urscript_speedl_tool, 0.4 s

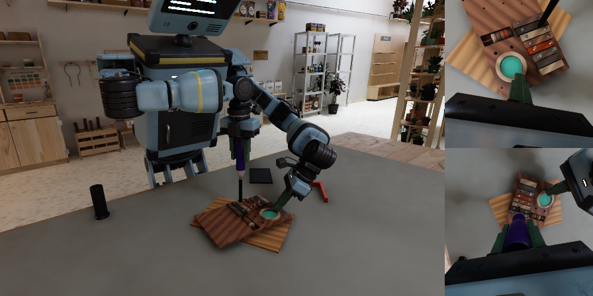R 47 270 730, 1 100 2, 85 0 -52, 34. L 162 429 693, -53 84 6, 12 1 99, 0. Base. Camera 472, -1 31 95, 100 3 0

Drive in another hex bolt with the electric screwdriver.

speedl(in_tool([0.002, -0.008, -0.001, 0.02, 0.00, -0.04]), a=5) # right
rq_move(208) # right
speedl(in_tool([0.000, 0.000, 0.000, 0.00, 0.00, 0.00]), a=5) # left
rq_move(255) # left
set_base([0.000, 0.000, 0.000])
